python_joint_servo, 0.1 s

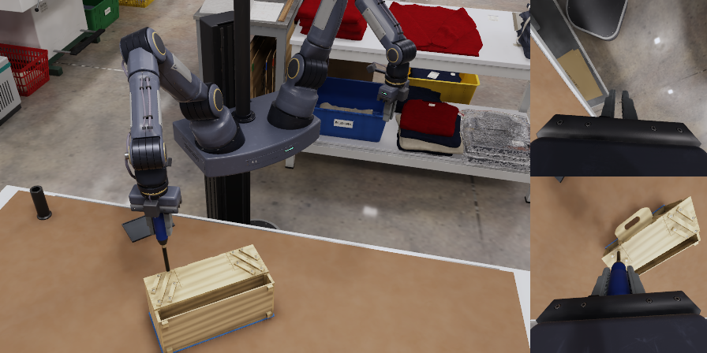R joints 44 25 16 78 -24 67 15, 441 -510 303, 4 1 -100, 62 79 3, 30. L joints -8 3 -23 116 -21 58 11, 345 330 312, 0 -1 -100, -26 97 -1, 11. Torso joints 594. Base. Camera 1339 -798 1186, -66 43 -62, 54 84 2
right.servo_j([0.766, 0.433, 0.273, 1.370, -0.423, 1.171, 0.260])
right.gripper.move(0.030)
left.servo_j([-0.138, 0.057, -0.399, 2.026, -0.369, 1.004, 0.195])
left.gripper.move(0.011)
torso.move(0.594)
base.move(0.000, 0.000, 0.000)

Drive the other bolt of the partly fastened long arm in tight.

right.servo_j([0.740, 0.464, 0.271, 1.325, -0.448, 1.218, 0.247])
right.gripper.move(0.000)
